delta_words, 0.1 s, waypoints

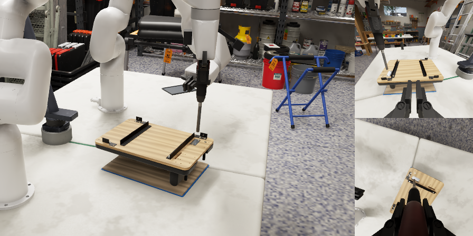R 86 299 996, 4 100 1, 0 1 -100, 33. L 64 408 1206, -49 18 -85, -87 0 50, 8. Camera 610, 2 40 91, 100 -5 0

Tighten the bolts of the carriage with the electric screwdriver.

R left 12 down 4 near 17 cw 1 tipleft 1 close 33 L right 0 tipaway 0 open 1
